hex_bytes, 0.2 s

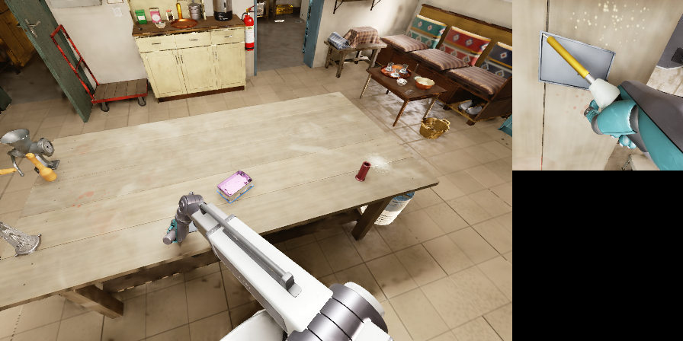R -364 855 459, -91 41 6, 38 89 -26, 0, tips 36 66 101, 19 31 75, 5 29 74, -8 25 72, -21 27 71. Base. Camera 904, 0 73 68, 100 0 0

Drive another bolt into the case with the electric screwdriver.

7EB80F7E48007DE7D7FFF800800800800800800800800800800800800800800800800800800
